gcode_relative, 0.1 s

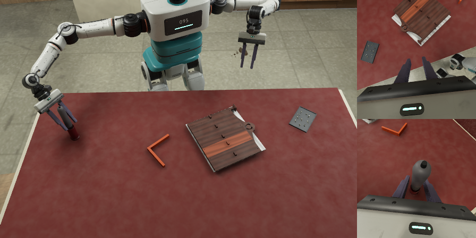R 326 -680 119, 55 34 -76, 53 -85 0, 48. L 397 244 209, 35 -24 -91, -58 -82 0, 39. Base. Camera 1311 -509 1235, -57 23 -79, 39 92 -2

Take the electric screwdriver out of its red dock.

T1 G91 G1 X0.0 Y0.0 Z0.0 A0.0 B0.0 C0.0 S0.3
